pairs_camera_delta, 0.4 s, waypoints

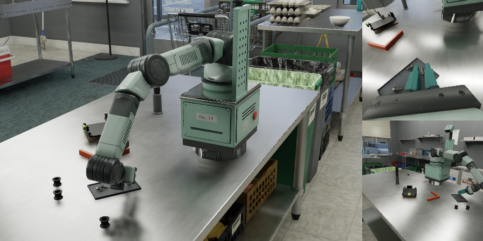R -165 178 1465, 19 21 96, 98 6 -21, 16. Camera 713, -2 -94 -35

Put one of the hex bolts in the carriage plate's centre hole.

position x=-2 y=+17 z=+7 rotation rx=+0.0 ry=-2.1 rz=-0.8
